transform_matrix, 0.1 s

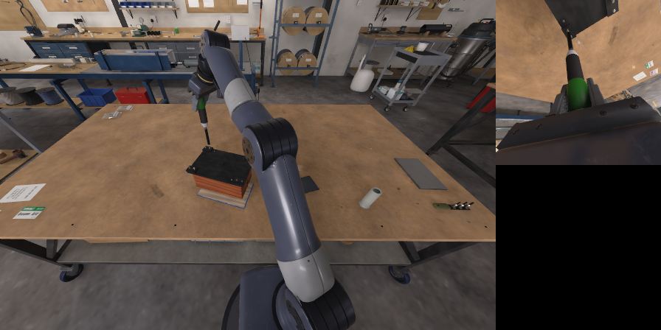R 634 342 405, 24 43 -87, -87 50 1, 35. Base. Head 0 45. Camera 23 154 697, 70 0 -71, 0 -100 0
matrix: -0.441 -0.866 0.236 0.634 -0.752 0.500 0.430 0.342 -0.491 0.012 -0.871 0.405; gripper: 0.035
base: 0.000 0.000 0.000
head: -0.001 0.792

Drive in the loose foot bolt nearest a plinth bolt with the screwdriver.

matrix: -0.441 -0.866 0.236 0.634 -0.751 0.500 0.431 0.342 -0.491 0.013 -0.871 0.401; gripper: 0.000
